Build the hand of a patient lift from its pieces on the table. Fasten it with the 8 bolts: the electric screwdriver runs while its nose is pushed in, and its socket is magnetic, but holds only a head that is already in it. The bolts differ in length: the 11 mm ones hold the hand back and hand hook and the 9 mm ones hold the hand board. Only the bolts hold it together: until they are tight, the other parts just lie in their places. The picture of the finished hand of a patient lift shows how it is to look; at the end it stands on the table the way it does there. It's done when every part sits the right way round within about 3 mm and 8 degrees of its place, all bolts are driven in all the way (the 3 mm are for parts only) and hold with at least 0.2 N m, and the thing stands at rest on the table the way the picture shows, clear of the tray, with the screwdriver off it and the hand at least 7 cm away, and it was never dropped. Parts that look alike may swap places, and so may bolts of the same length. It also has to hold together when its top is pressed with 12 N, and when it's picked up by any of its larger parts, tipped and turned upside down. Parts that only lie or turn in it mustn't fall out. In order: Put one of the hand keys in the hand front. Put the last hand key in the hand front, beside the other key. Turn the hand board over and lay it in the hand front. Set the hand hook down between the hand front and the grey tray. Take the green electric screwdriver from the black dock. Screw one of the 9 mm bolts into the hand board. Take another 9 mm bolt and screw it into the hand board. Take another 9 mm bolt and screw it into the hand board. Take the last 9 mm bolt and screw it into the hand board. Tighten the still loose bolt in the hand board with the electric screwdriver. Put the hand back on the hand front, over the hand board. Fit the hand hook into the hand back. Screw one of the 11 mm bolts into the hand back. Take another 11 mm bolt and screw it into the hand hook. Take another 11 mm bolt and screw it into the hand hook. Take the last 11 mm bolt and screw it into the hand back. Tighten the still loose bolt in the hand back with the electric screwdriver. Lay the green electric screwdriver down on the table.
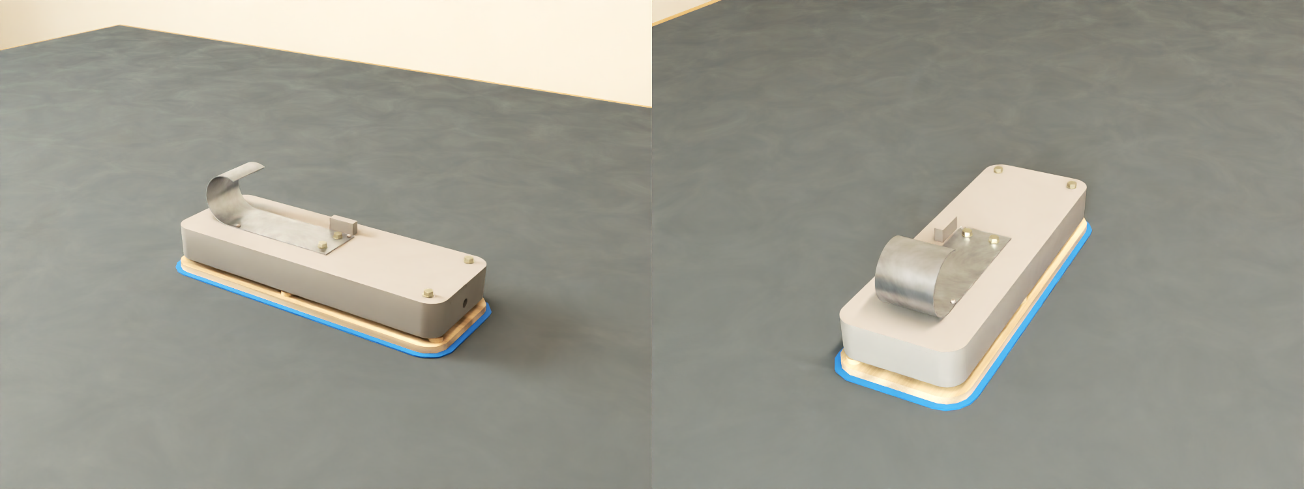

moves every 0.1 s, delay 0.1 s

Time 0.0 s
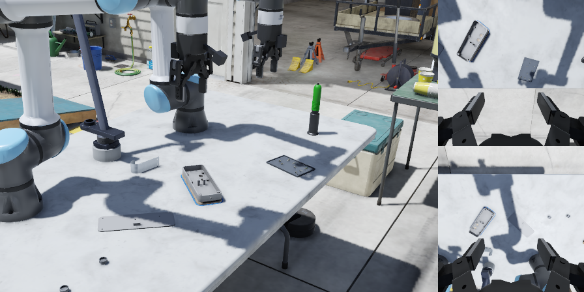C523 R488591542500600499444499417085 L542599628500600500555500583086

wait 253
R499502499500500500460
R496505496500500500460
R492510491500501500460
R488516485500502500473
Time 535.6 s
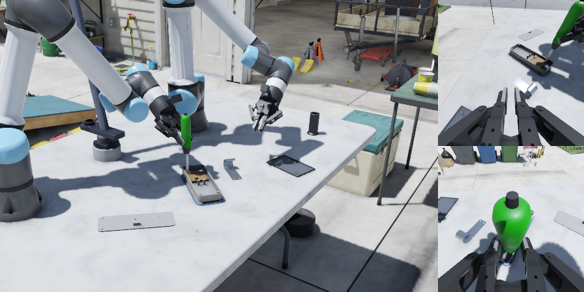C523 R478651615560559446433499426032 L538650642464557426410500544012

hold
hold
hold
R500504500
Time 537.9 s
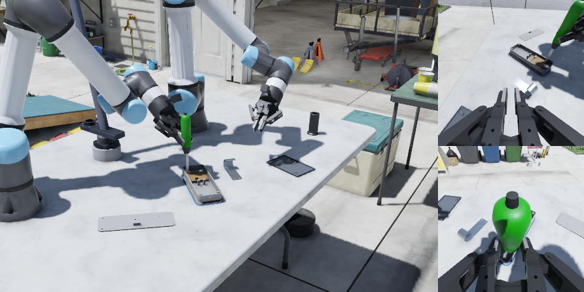C523 R478651615562560449436500423032 L538650642464557426410499544012

hold
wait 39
R500499500
R500498500
R500497501
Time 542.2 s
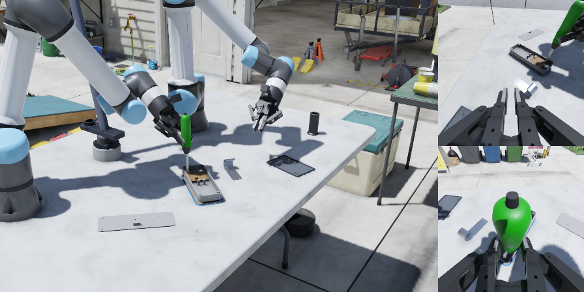C523 R478651615562560449437499422032 L538650642464557426410499544012

R499495501
R499493500
R499494500
R500495500
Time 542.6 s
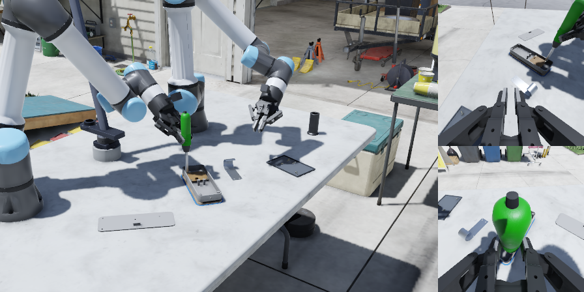C523 R478650615561560449437499422032 L538650642464556426410499544012

R500496500
R500497500
hold
hold
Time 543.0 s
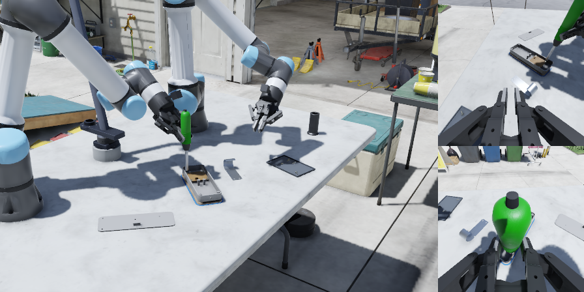C523 R478648615561560449437499422032 L538650642464556426410499544012

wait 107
R499496498
R496492496500501500500
R491487490500503500500
R486481483500505499500
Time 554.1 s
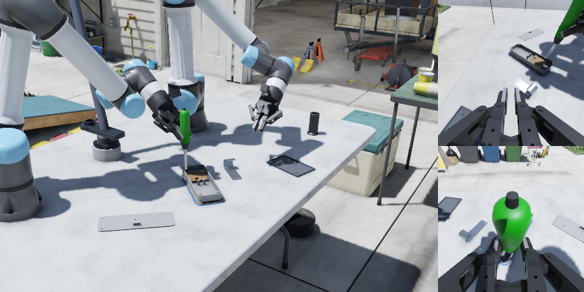C523 R477646613561560448436499423032 L538650642464556426410499544012

R479478476500507500500
R474476470500509501500
R471474467500510500500
R471475466500510500500
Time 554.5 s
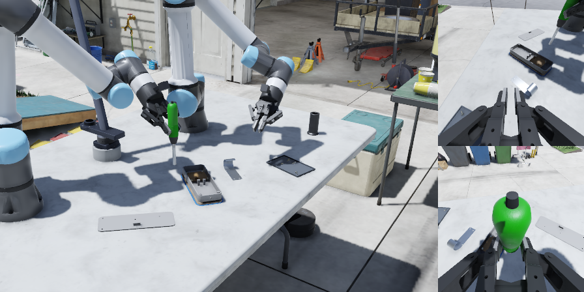C523 R467637602556560443428500430032 L538650642464556426410499543012

R471475466500510501500
R470475466499511501500
R470475466499511500500
R471475466500510500500
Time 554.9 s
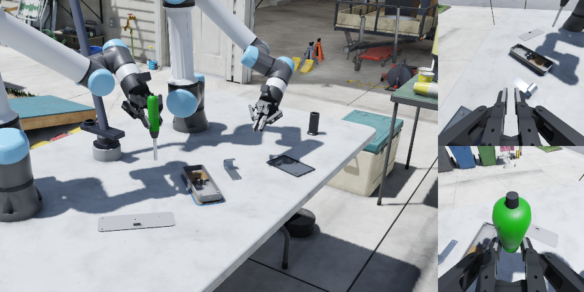C523 R455626587547560435419500441032 L538650642464556426410499544012

R472475467500510501500
R471474466499511501500
R470475466499511501500
R470475466499510501500
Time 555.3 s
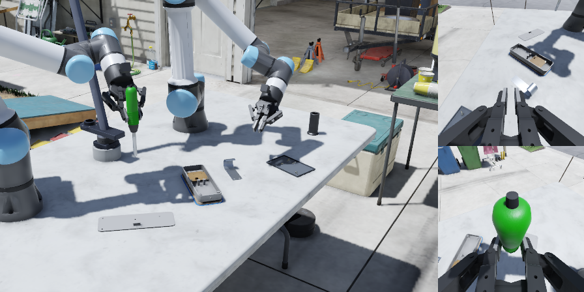C523 R442616572537560429412500453032 L538650642464556426410499544012

R471475467500510500500
R471475466500511500500
R471476466499511501500
R471475466499510501500
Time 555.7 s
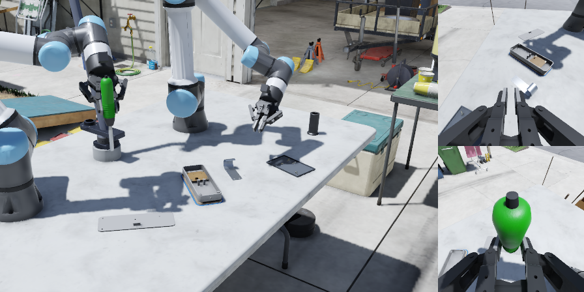C523 R429606557527561425406500466032 L538650642464556426410499544012

R474477469499509500500
R477480474499509500500
R483485481499507501500
R489490487500504500500
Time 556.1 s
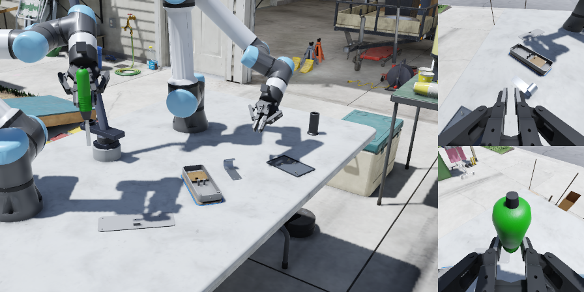C523 R418597544517560422402500479032 L538650642464556426410499543012

R495494493500502500500
R498497498
hold
hold
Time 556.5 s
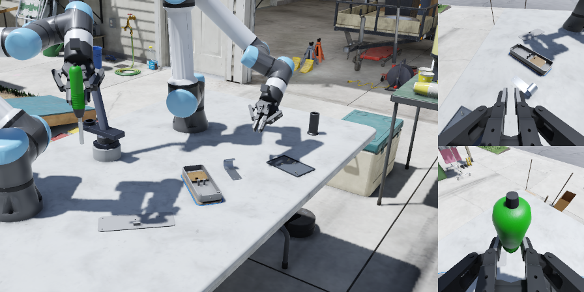C523 R416595542515560422402499481032 L538650642464556426410499544012

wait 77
R500498500
R500492500
R500487500
R500490501
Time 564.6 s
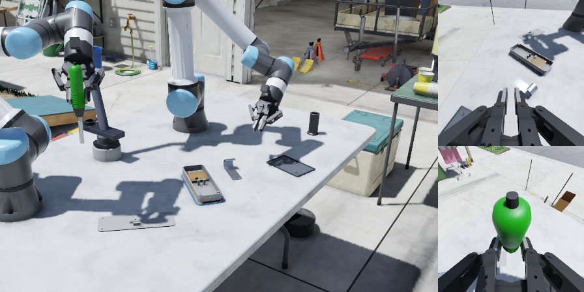C523 R416594542515560422402499481032 L538650642464557426410499544012

hold
R500499500
hold
hold
hold
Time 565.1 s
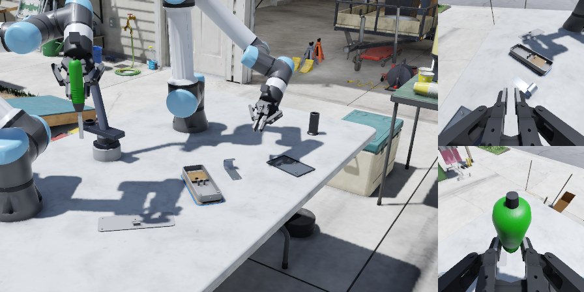C523 R416591542515560422402499481032 L538650642464557426410499544012

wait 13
R500496500 L499500499500501499508
R500489500 L498500497500502498500
R500488500 L495499495500505496500
R500493500 L492497492499508494500
L489496488499511493500
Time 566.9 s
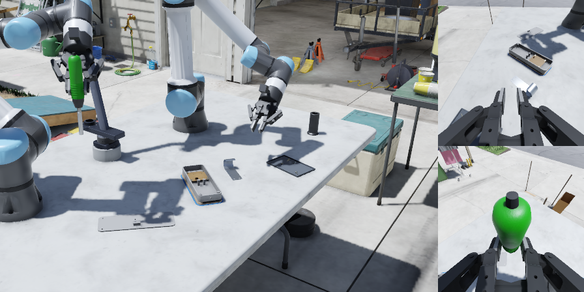C523 R416588542515560422402499481032 L537650641463558427412502547020

L487496485499514491500
L485496484498515490500
L485496484498515490500
R500499500 L485496483498515489500
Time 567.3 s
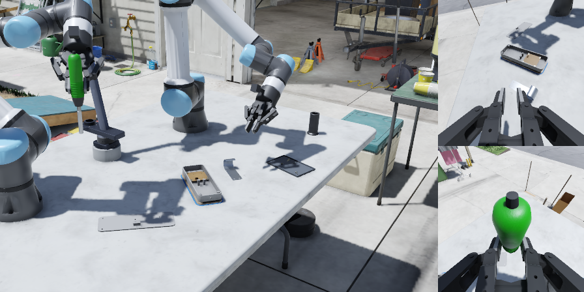C523 R416588542515560422402499481032 L532648635457562434424514563020

L485497483498516489500
L485499484498516490500
L485501484497516491500
L485503484497516491500
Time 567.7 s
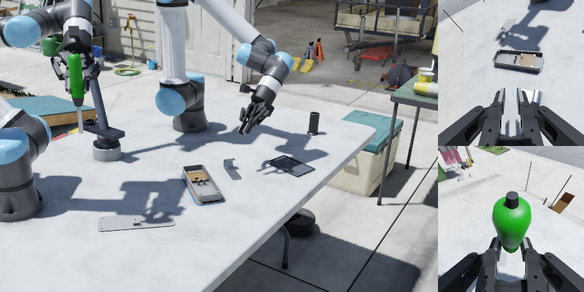C523 R416587542515560422402499481032 L525647627452567443445527579020

L485503484497516491500
L485503484496516491500
L485503484496516492500
L485503484497515492500
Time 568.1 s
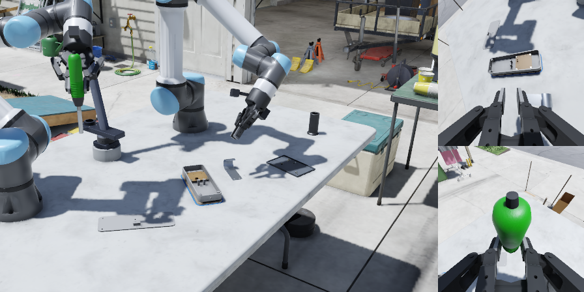C523 R416587542515560422402499481032 L518648620449572452470537588020

L485503484497516491500
L485503484496516491500
L485503484496516492500
L485503484496516493500
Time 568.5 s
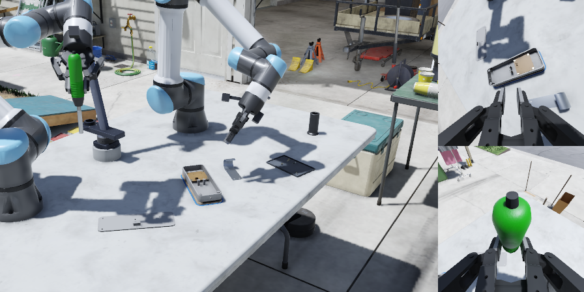C523 R416587542515560422402499481032 L512650613448576461497544590020

L485503484496517492500
L485503484496517492500
L485503484496516493500
L486503483496516493500
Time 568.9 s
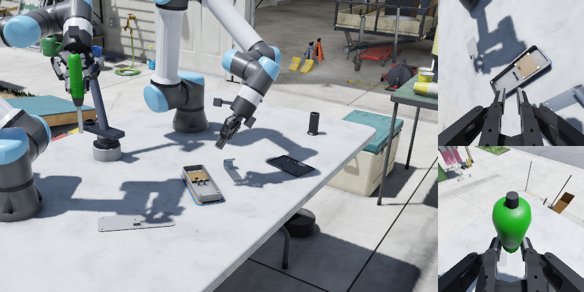C523 R416587542515560422402499481032 L505652605449581472529547583020

L486503483496517493500
L485503484496517493500
L485503484496516493500
L485503484496516494500
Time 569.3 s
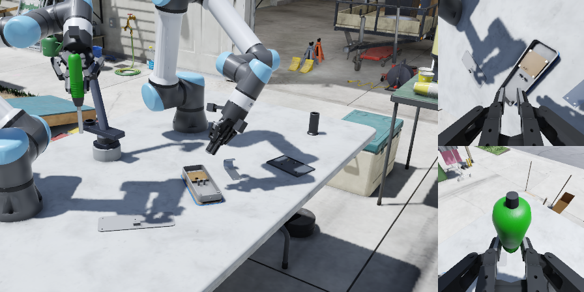C523 R416587542515560422402499481032 L499653598451585479551548572020

L486503484496517494500
L486503484496517494500
L486503484496517494500
L486503483496517494500
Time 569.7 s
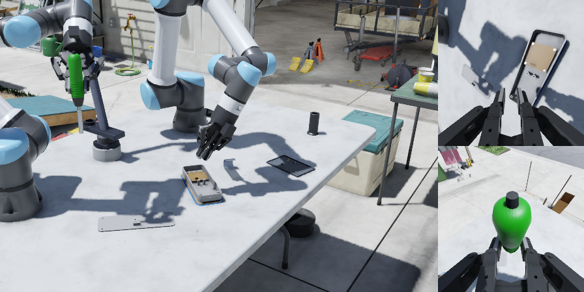C523 R416587542515560422402499481032 L493654591455588486572545553020

L486503483495517494500
L486503483496517495500
L485503483496518495500
L485504484496518495500
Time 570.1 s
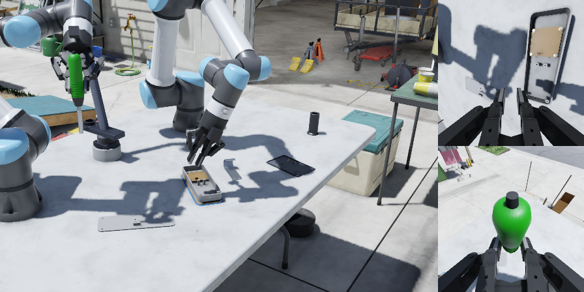C523 R416587542515560422402499481032 L487656584459591492586541529020

L486503484496517495500
L486503484496517495500
L485503483496517495500
L486503483496517495500
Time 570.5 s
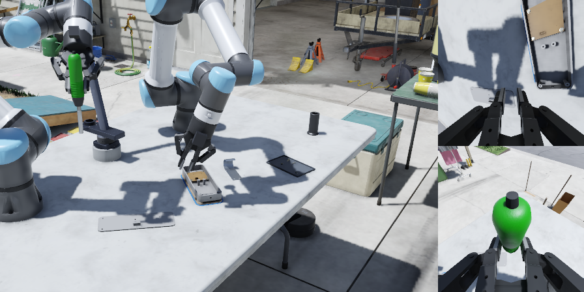C523 R416587542515560422402499481032 L480657576465594498594535502020

L486503484496518495500
L486503484496518495500
L485503483496518495500
L486503483497517496500
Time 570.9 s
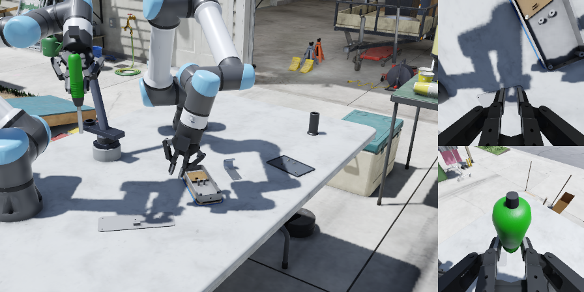C523 R416587542515560422402499481032 L474659569472596501593527474020

L485503484497518496500
L485503484497518496500
L485503483496518495500
L485505483496517496500
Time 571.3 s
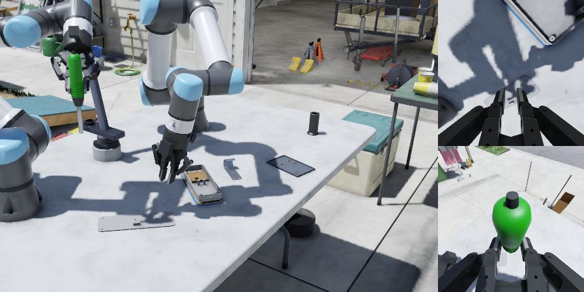C523 R416587542515560422402499481032 L468660562479598504583520449020

L486504483497517496500
L485505483497518496500
L486506484497518496500
L486508484497518495500
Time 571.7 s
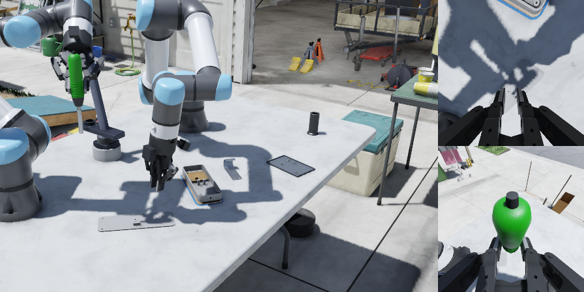C523 R416587542515560422402499481032 L461662554486599504568513427020

L488509484497518495500
L487510485497518496500
L487511485498517496500
L487510485498517496500
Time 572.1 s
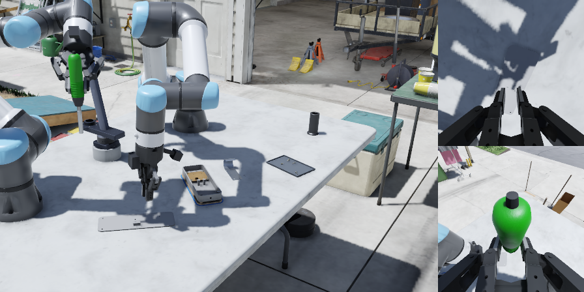C523 R416587542515560422402499481032 L456666547493600503545506411020

L489508487497515497500
L491506490497512497500
L494504493498508498500
L497503496500504499500
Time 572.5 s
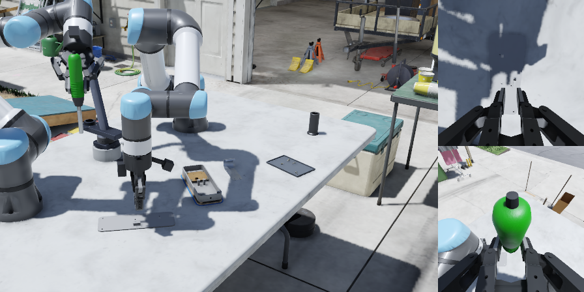C523 R416587542515560422402499481032 L450669541500600501523501403020

L499501498500502500500
hold
L500500500
hold
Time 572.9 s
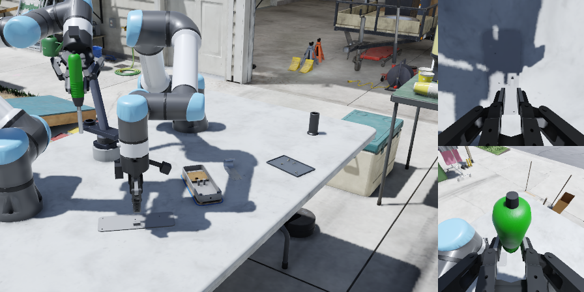C523 R416587542515560422402499481032 L450670540500600501520501402020

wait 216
L500501500
L500504500
L499508499
L499512499
L499516499
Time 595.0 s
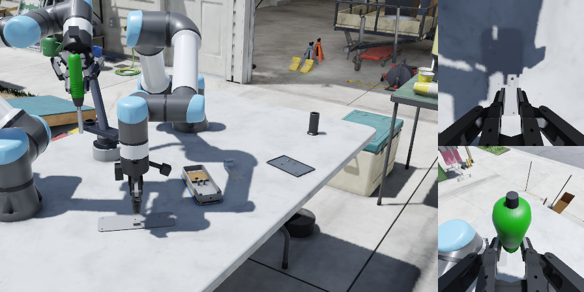C523 R416587542515560422402499481032 L450672540500600501520501402020

L500517499500501500500
L500515499
L500511499
L500509500
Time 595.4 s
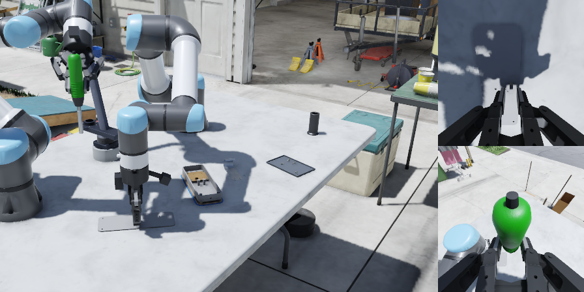C523 R416587542515560422402499481032 L450678540500600501519501402020

L500505500
L500502500
L500501500
hold
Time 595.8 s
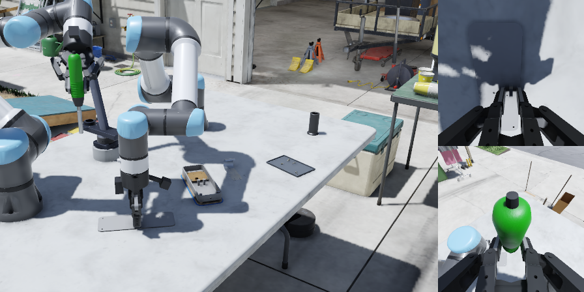C523 R416587542515560422402499481032 L450681540500600501519501402020

hold
L500500500499500500480
hold
hold
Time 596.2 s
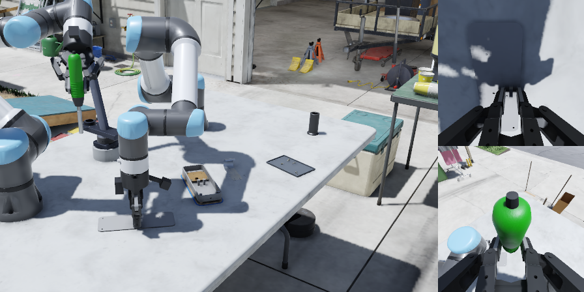C523 R416587542515560422402499481032 L450681540500600500519500402012

hold
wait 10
L500498500
L500494500501499500500
L501489502500498500500
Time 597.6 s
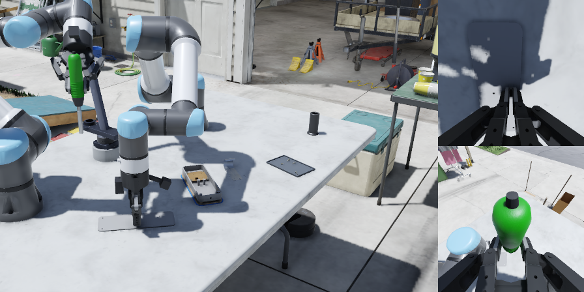C523 R416587542515560422402499481032 L450681540500600500519500402005

L504486506500495500500
L506485511500491500500
L508485516501487500500
L509487519501485500500
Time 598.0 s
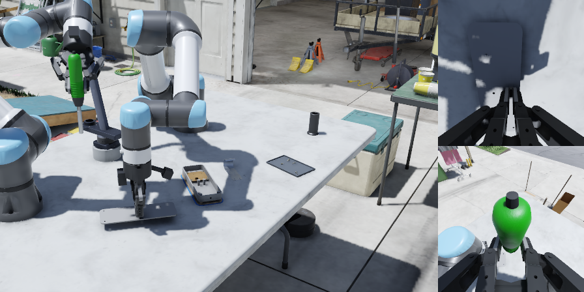C523 R416587542515560422402499481032 L451675543500600500529500404005

L511489521500483500500
L512491522500482500500
L512492522501482500500
L511494522501482500500
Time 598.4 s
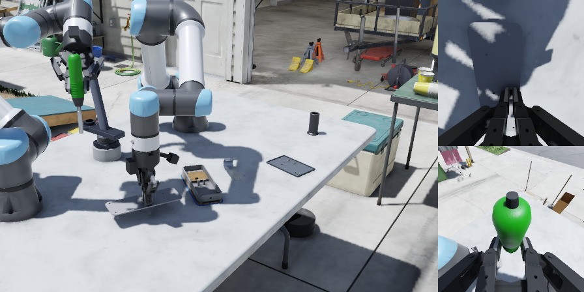C523 R416587542515560422402499481032 L456670552500600500553500415005

L511495523501482500500
L512495523501482500500
L512495523500482500500
L511496523500482500500
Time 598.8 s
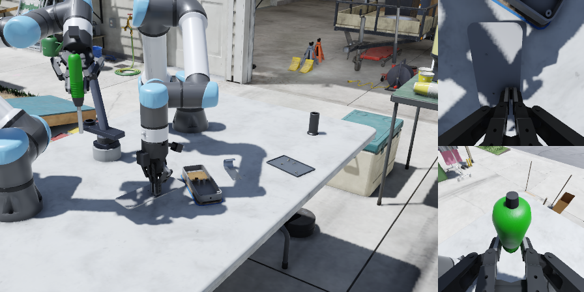C523 R416587542515560422402499481032 L461668563500600500575500433005

L511496523501482500500
L512497523501481500500
L512496523501482500500
L513496523501482500500
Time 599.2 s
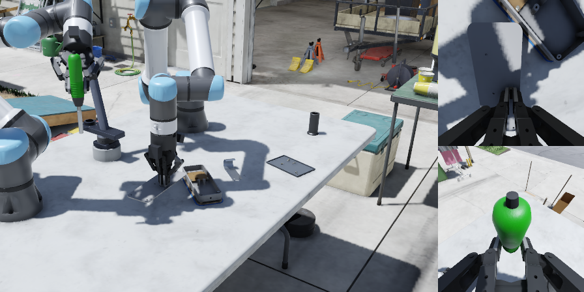C523 R416587542515560422402499481032 L466667573499600500590500457005

L513496523501482499500
L512497523501482499500
L512497523500482500500
L512499523500481500500
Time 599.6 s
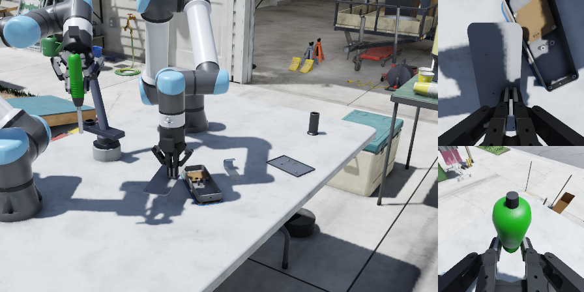C523 R416587542515560422402499481032 L472665583500600500599500483005

L512500523500482500500
L512501523501482500500
L512502523501482500500
L511504521501484500500
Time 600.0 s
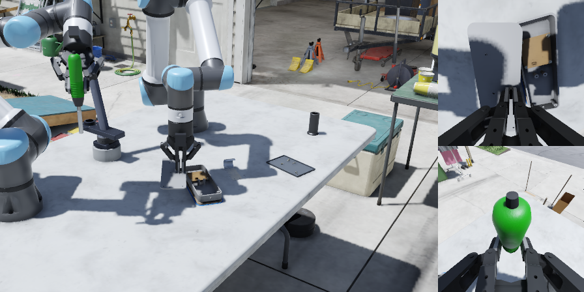C523 R416587542515560422402499481032 L477665593500600500599500512005

L508505517500487500500
L506505513500490500500
L504505509500493500500
L502504505
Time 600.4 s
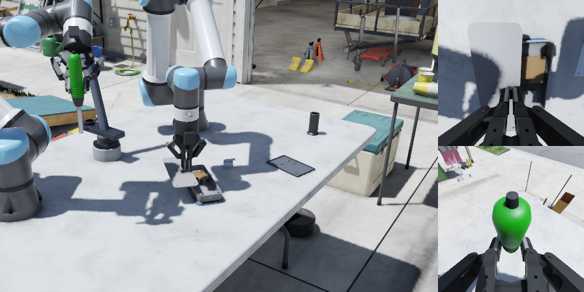C523 R416587542515560422402499481032 L480668600500600500596500530005

L501502501500499499500
hold
hold
hold
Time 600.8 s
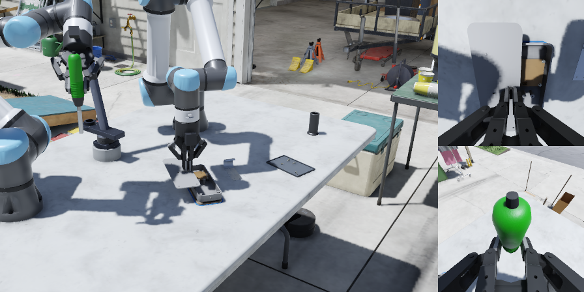C523 R416587542515560422402499481032 L481668601500600500595500531005

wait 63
L501500500
L504500500
L507501500
L511501499
L516502499
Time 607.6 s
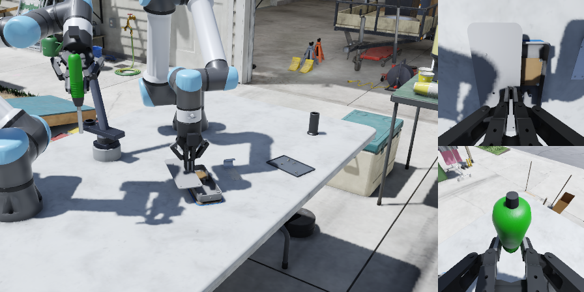C523 R416587542515560422402499481032 L483669601500600500595500531005

L521503499
L522503498
L522504498499500499500
L518504499
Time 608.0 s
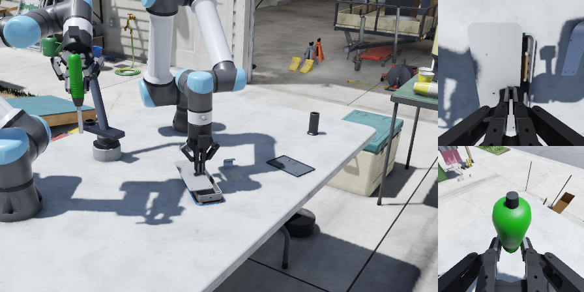C523 R416587542515560422402499481032 L492670600500600500595500531005

L513505499
L508505499
L505505500
L502504500
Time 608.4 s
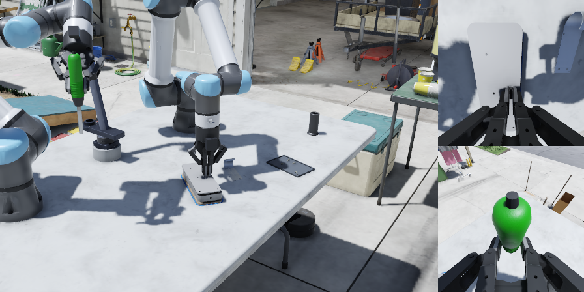C523 R416587542515560422402499481032 L497672600501600499595499531005

L500503500
hold
L500501500
hold
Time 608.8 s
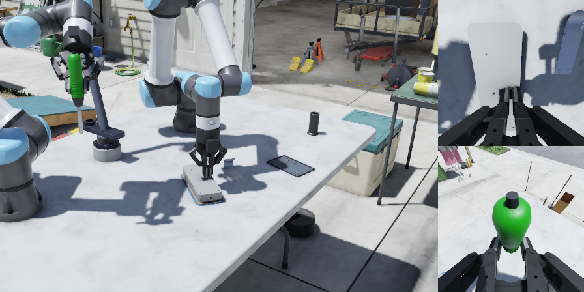C523 R416587542515560422402499481032 L497673600501600499595499531005

hold
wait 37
L500500500500500500514
L500500500500500500510
hold
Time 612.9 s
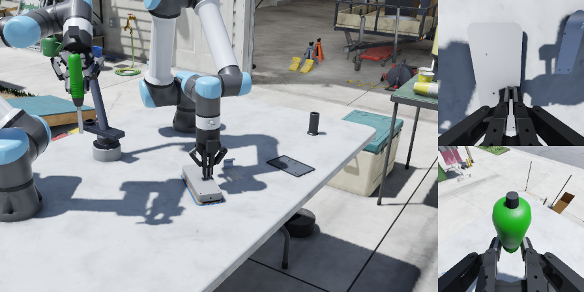C523 R416587542515560422402499481032 L497674600501600500595499531014

hold
hold
hold
L501499500
L501495501
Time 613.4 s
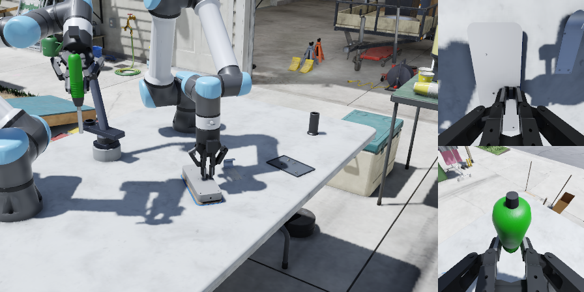C523 R416587542515560422402499481032 L497674600501600500595499531016

L503491502
L507486505
L513483510
L520482516
